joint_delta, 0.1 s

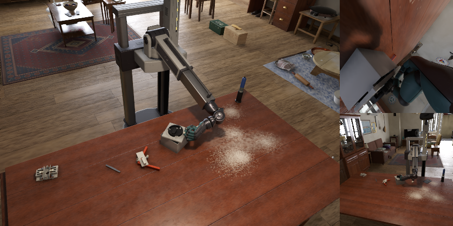R joints -6 71 235 -71 -93 10, 678 -143 875, -64 -76 -13, 75 -58 -32, 0, tips 18 41 103, 20 53 103, 7 33 75, -8 29 68, -17 30 61. Torso joints 678. Base. Camera 1517 -726 1919, -65 38 -66, 48 88 3

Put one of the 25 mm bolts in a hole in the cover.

R500499499496502511500t500503498i501497498m500500499r500500499l501500501
